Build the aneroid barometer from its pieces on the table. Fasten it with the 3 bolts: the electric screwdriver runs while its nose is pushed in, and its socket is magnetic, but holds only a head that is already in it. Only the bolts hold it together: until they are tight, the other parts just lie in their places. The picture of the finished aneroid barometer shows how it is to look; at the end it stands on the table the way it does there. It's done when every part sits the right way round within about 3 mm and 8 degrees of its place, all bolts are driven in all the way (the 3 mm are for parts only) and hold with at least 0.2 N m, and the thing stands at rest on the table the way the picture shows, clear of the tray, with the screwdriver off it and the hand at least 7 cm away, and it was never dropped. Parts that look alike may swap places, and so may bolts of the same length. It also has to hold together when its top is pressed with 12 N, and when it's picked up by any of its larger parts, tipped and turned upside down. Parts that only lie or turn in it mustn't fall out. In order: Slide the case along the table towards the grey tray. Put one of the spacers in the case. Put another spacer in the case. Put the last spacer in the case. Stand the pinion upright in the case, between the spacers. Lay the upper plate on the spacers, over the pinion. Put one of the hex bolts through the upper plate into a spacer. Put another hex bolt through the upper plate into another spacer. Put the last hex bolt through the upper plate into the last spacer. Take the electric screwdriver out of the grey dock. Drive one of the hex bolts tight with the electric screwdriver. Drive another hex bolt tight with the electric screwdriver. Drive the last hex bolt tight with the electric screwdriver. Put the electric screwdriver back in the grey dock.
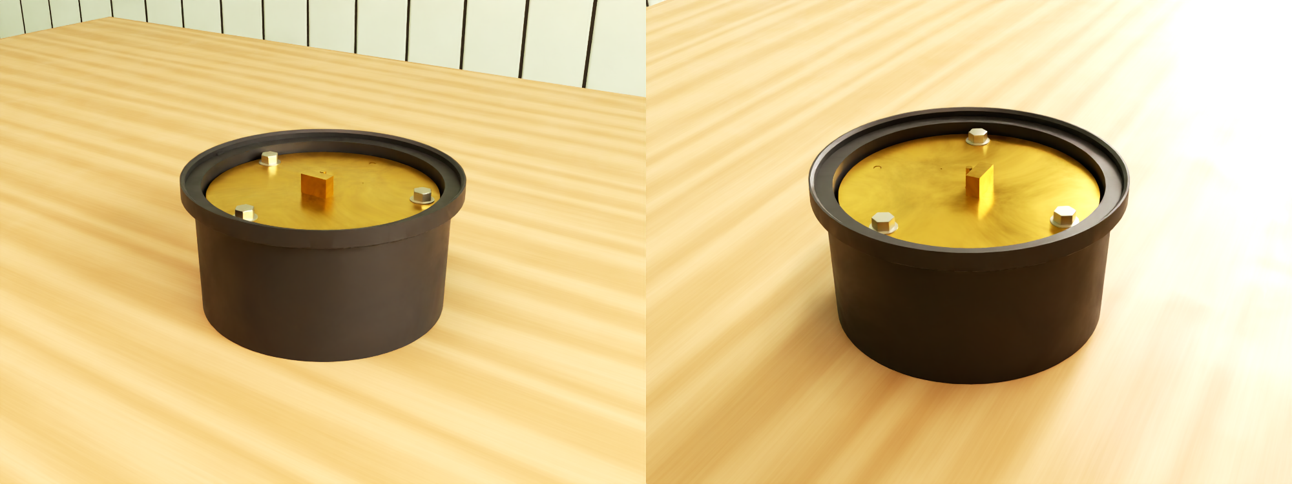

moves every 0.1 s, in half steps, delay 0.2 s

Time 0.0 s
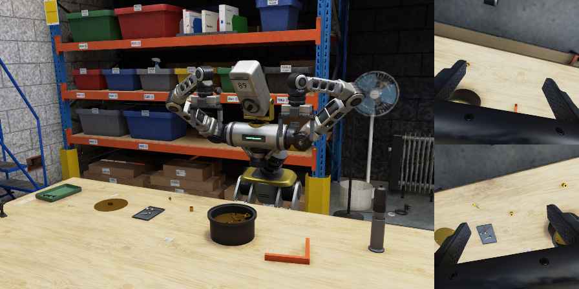C513 R489575636500600501591500458110e452553688 L577584615500600500591500458110e640546645

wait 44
R500492500 L500492500
R500476500e500476500 L500476500e500476500
R500460500e498458501 L500460500e502458499
R500450500e496446499 L500450500e501446498
R500446500e496442499 L500446500e501440498
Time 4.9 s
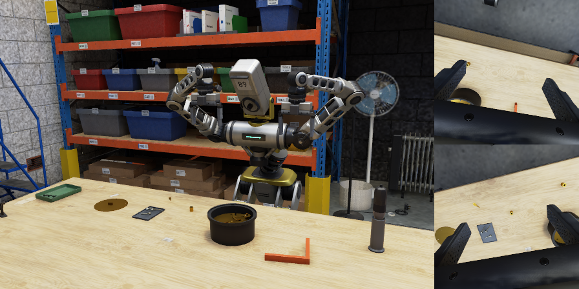C513 R489569636500600501591500458110e453548688 L577578615500600500591500457110e640541646

R500442500e496436499 L500442500e503434497
R500442500e493436498 L500442500e505432496
R502446499e490440494 L500446500e507436494
R502456499e486448496 L500458500e510442491
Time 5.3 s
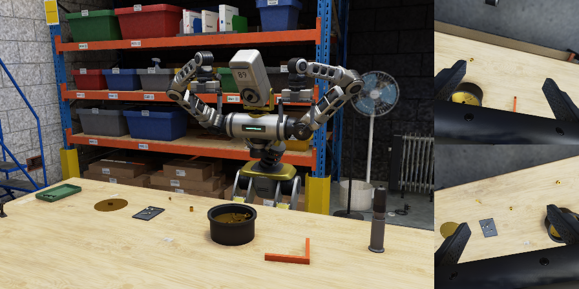C513 R488557636500600501591500458110e454536689 L577566615500600500591500458110e639530646

R500472500e484460496 L500472500e510456491
R500488500e486478496 L500488500e510474491
hold
hold
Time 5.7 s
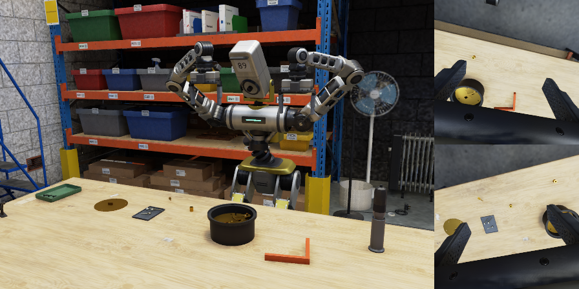C513 R489550636500600501591500458110e452529689 L577559615500600500591500457110e640522646

hold
hold
hold
hold
hold
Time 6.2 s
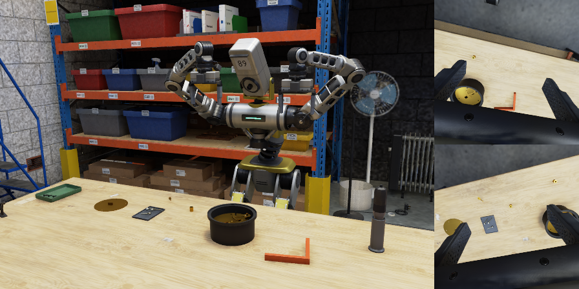C513 R489551636500600501591500458110e452529688 L577559615500600500591500458110e640522645

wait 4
B502500500
B511500500
B526500500
B540500500
B549500500
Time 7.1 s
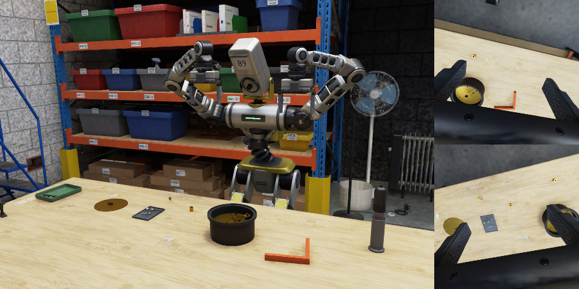C513 R487550632500600500591500458110e450529684 L575559611500600500591500457110e638522641

B550500501
B544500501
B530500500
B513500500
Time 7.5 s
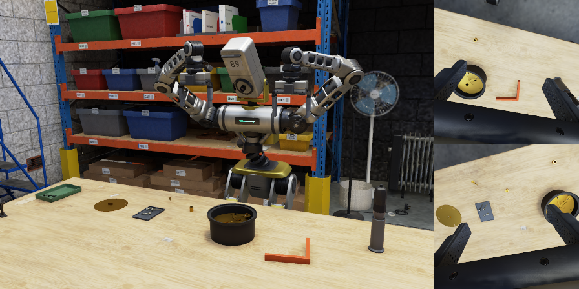C513 R479551614500600501591500458110e443529669 L567559593500600500591500458110e631522626

hold
hold
hold
hold
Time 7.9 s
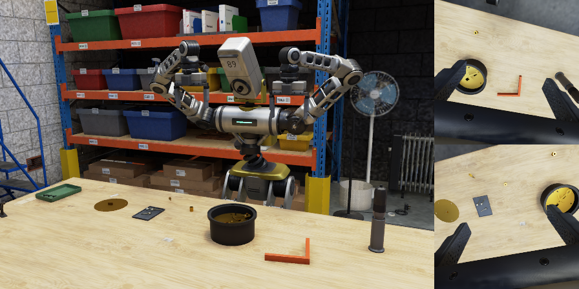C513 R477550610500600501591500458110e440529662 L565559589500600500591500458110e628522619

hold
hold
hold
hold
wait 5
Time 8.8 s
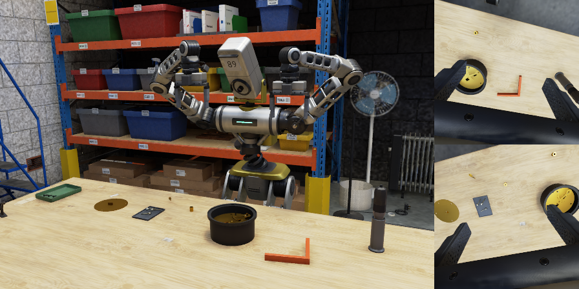C513 R476550609500600501591500458110e440529662 L565559589500600500591500458110e628522619

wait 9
L500502500501498502500
L499504498501496504500
L501508496500496506500
L500512492501494510500
L500514492502490514500
L499518490501488516500
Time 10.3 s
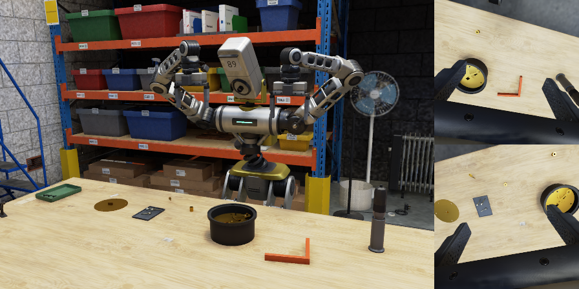C513 R476550609500600501591500458110e440529662 L565561588496600500592504460110e630524619

L499520490502486520500
L497522488505484524500
L492524488505482526500
L488526489506480529500
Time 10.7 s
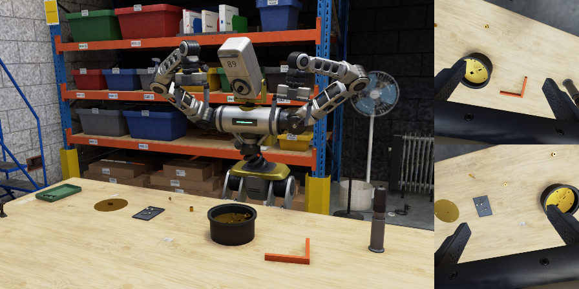C513 R476550609500600501591500458110e440529662 L565564586484599501593515468110e635529618

L487528491507480533500
L483528492510478535500
L477526492512478536500e533562499
L470524496515478539500
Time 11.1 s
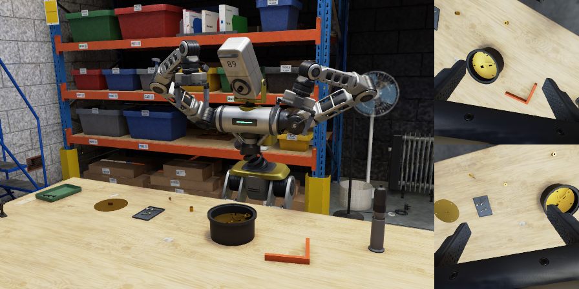C513 R476550609500600501591500458110e440529662 L562571584460592502590540485110e644543617

L465522500516478543500
L461518503521478544500
L460510505525478545500
L465506500531476545500
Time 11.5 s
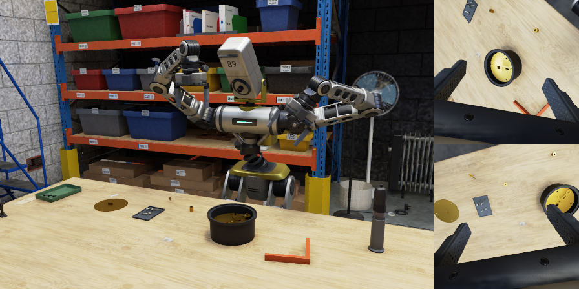C513 R477550609500600501591500458110e440529662 L555576583434575503575566506110e650560616

L476510488539474537500e503594495
Re500500500 L487516477546476524500e492580488
L490514472555476518500e482570480
L486524473552482508500e476560474
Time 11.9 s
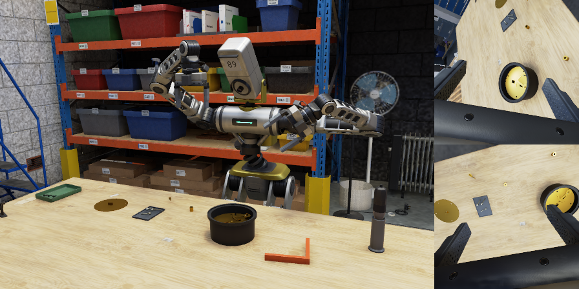C513 R476551609500600501591500458110e440529662 L549579582415553505551579534110e651579615

L478532479548488501500e470554467
L467530486548492499500
L457530494546496495500
L448532500545498489500e450530454
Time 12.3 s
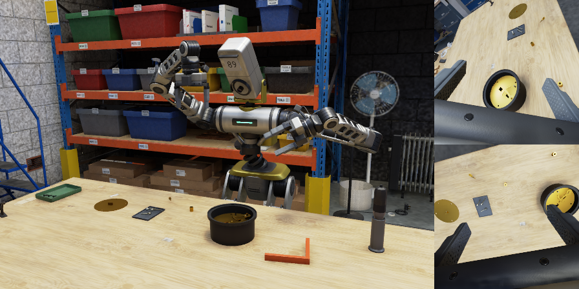C513 R476551609500600501591500458110e440529662 L545583577411544513540561569110e644591608

L441532506542500486500e447518451
L439530513538502481500e444508449
L436530518535504476500e438500449
L435528520530504473500e436488450
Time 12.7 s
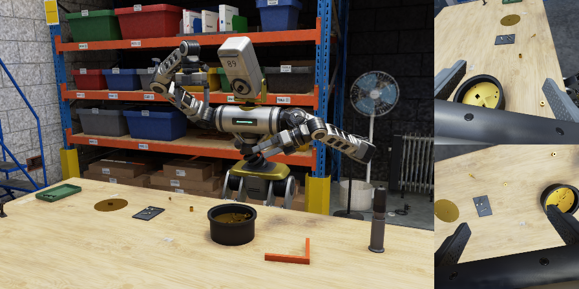C513 R476551609500600501591500458110e440529662 L533590577415545527543531585110e633596597

L438530524524504468500e436480451
L443530525519502464500e435472454
L448530523514500461500e435462460
L456530521509498458500e438456465
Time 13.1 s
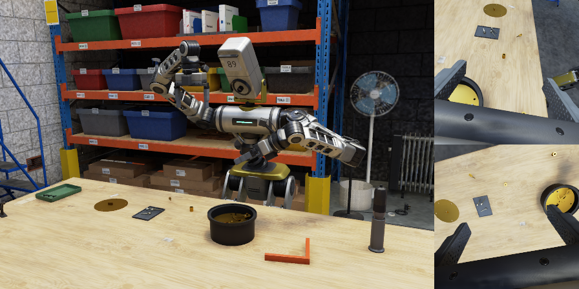C513 R476551609500600501591500458110e440529662 L519597582427555541550502587110e618592586

L463530517505494457500e441450469
L472530510498492457500e443446476
L480526502494490458500e447442482
L486524496491488461500e451440487
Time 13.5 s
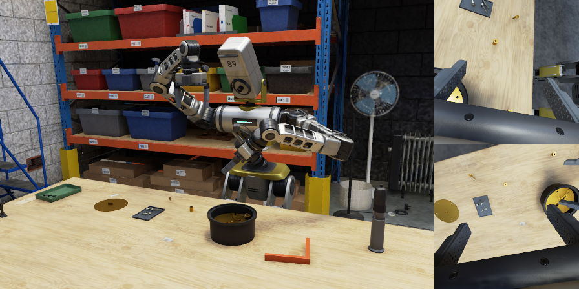C513 R476551609500600501591500458110e440529662 L510604586447573543544481588110e605582580

Re502504499 L493526490487484462500e454444492
L498518484485482463500e458440497
L502514479484482465500e461446501
L506506476481482470500e466446503
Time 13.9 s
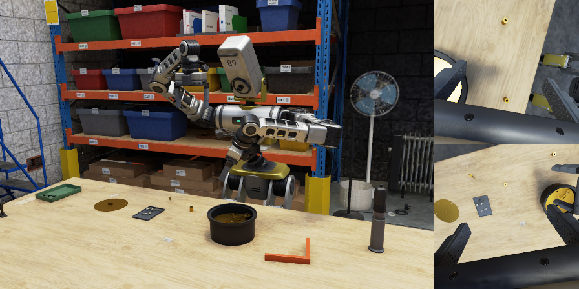C513 R476551609500600501591500458110e440529662 L507609585468589532529477593110e594569578

L509506473480482474500e473448506
L511504472483482476500
L511500472484484480500e477460508
L511498474483486484500
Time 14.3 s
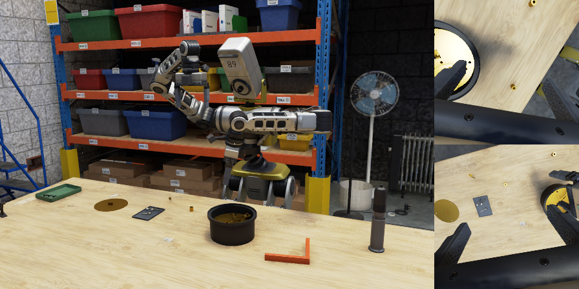C513 R477550609500600501591500458110e440529662 L508611580483597518513484598110e589560579

L510494476485488485500e484466511
L509494481488490489500
L508494485492492492500
L507496488492494494500
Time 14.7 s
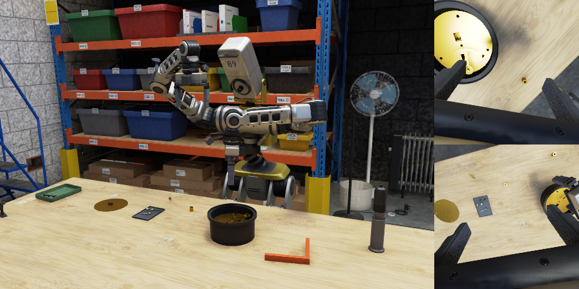C513 R476551609500600501591500458110e440529662 L511610574496600504499496600110e584551581

hold
hold
L500500500500500500500
hold
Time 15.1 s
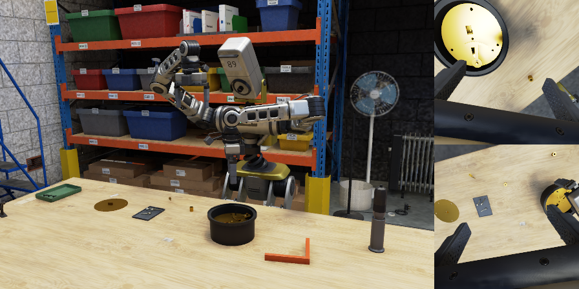C513 R476550609500600501591500458110e440529662 L512609572500600500495500600110e584550581

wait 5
L499502498500498500500
L497508497500496500500
L491522496500490500476e487502499
L482542495500478500500
L473560493500468500460
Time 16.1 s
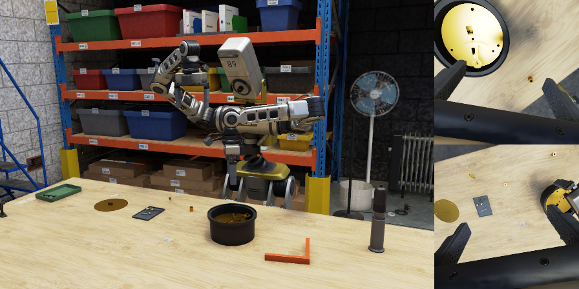C513 R477550609500600501591500458110e440529662 L511612571500600500491500600105e582551581

L468572490500464500460
L470570490500466500468
L477556492500474500500
L486538496500482500500
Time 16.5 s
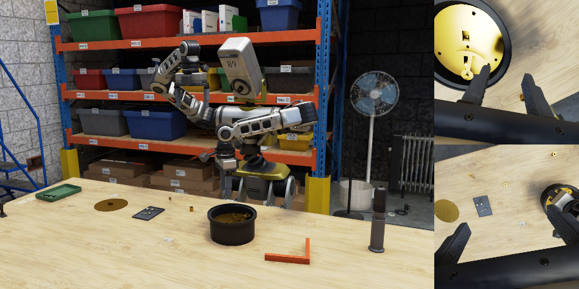C513 R476551609500600501591500458110e440529662 L505626569500600500467500594033e575557580

L494522500
L498512501
hold
hold
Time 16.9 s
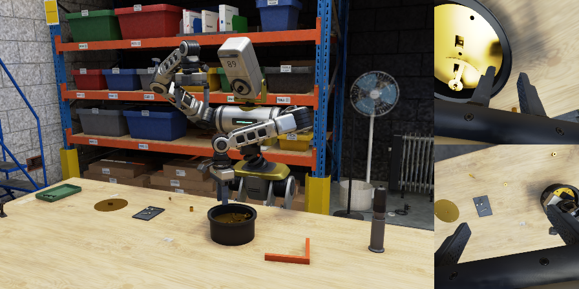C513 R476550609500600501591500458110e440529662 L503632569500600500460500591033e572560580

hold
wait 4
L500502500
L498506501
L498514501
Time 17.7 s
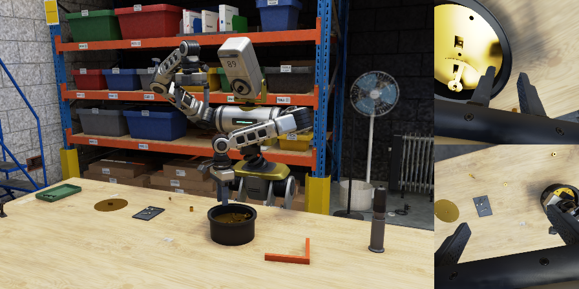C513 R476550609500600501591500458110e440529662 L503632569500600500460500592033e572560580

L498520501
L501520502
L499516502
hold
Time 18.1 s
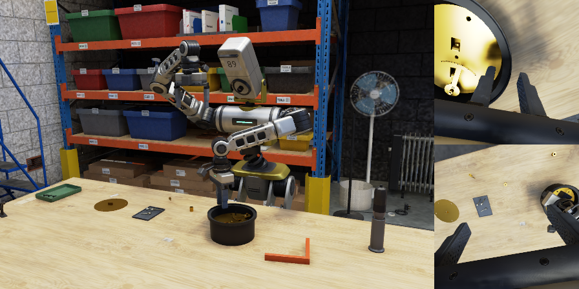C513 R476550609500600501591500458110e440529662 L503636569500600500460500592033e571562580

hold
L500500500500500500468
hold
hold
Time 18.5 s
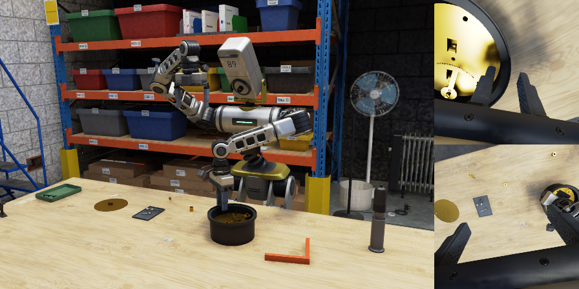C513 R476550609500600501591500458110e440529662 L502637569500600500460500592018e571563580

hold
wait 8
L498500507
L492500517
L486500531
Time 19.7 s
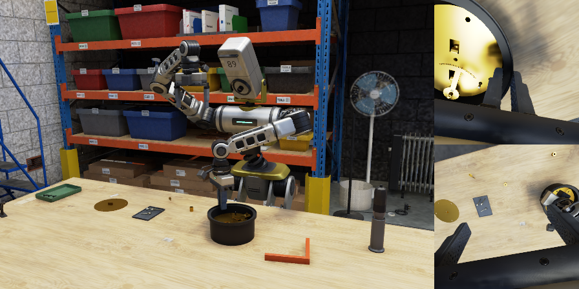C513 R477550609500600501591500458110e440529662 L503637569501600499460501592013e571562580

L479502550
L472500562502500501500
L466502572
L465502574e464490512
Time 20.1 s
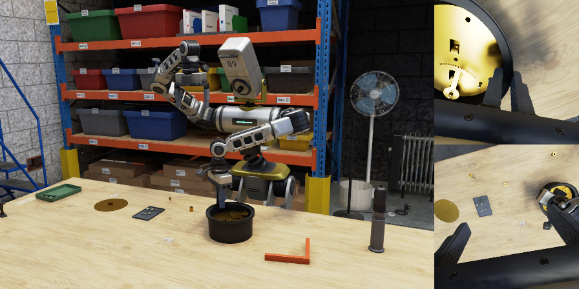C513 R477550609500600501591500458110e440529662 L500637575501600499459501591013e568562581

L465502576
L467502576
L469502575
L469502573
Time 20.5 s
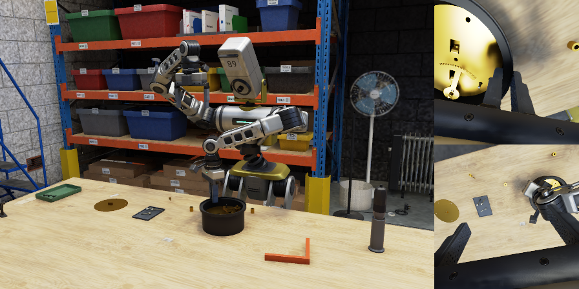C513 R477550609500600501591500458110e440529662 L493637589501600499459502591013e560559583

L472500564
L479500552
L486500533
L491500521
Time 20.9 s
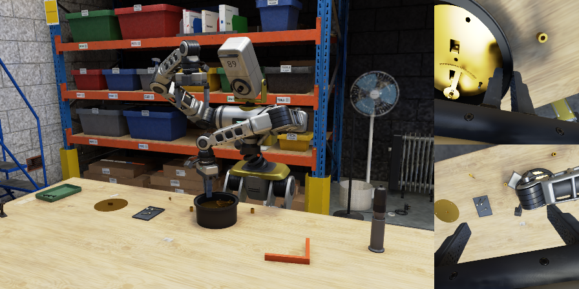C513 R477551609500600501591500458110e440529662 L488637601501600499459502591013e554559586

hold
hold
hold
hold
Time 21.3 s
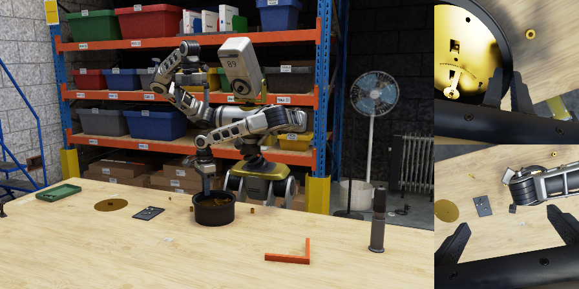C513 R477550609500600501591500458110e440529662 L487637605501600498459502591013e552559587

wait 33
R499502502500502500500
R497504503500506500500e498496509
R492510508500518500500e496488524
R486518516500532500500e491480540 L496500507502500501517
R480526524500548500500e491474555
R475532530500560500500e486480560 L499500502502500501500
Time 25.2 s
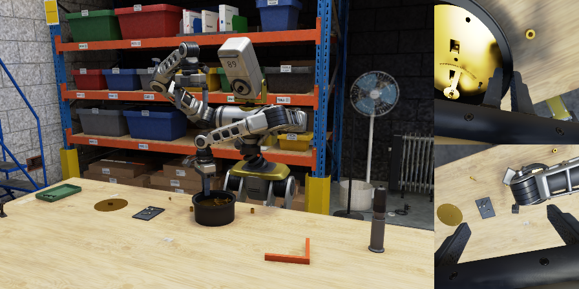C513 R475553611500600501584501446110e439526667 L486637605501600499459501591030e552559587

R473536530500568500500 L500496500
R471536531500570500500 L500490500
R469538532500570500500e476506546 L498478501500496500500
R466538533500572500500 L492466500500490500497
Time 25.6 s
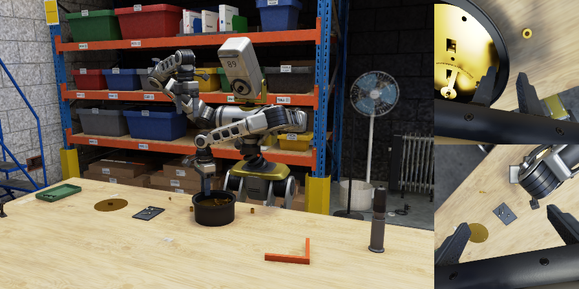C513 R469561618500600501548501413110e434525678 L486636606500600500459500591030e552559587

R464540533500572500500 L477468498500478500507
R464540533500570500500e480510547 L458482497500462500500
R466538533500570500500 L447496496500452500500
R468536534500572500500 L447506496500450500500
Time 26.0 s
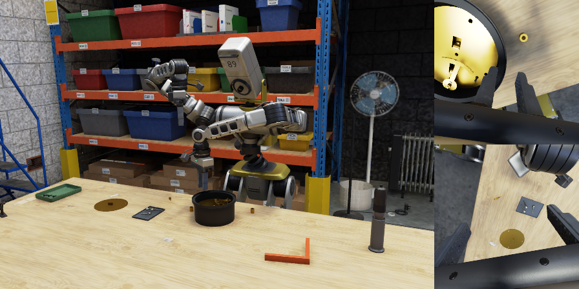C513 R461569625501600501497501400110e430527688 L481630605500600500444500583027e549556590

R468538534500572500500e474530539 L455522496500458500500
R468540534500570500500 L469534494500472500500
R468540534500570500500e470544533 L484540494500486500500
R469538532500570500500 L495544497
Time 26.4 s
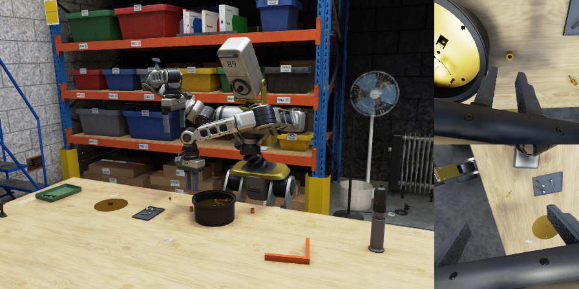C513 R454578632501600501446501416110e424532697 L472634604501600500422500562027e541561594

R470536527500564500500e478540527 L499536498
R477530523500552500500 L498520501
R486520516502536499500e487526514
R492510508500520500500 L500502500
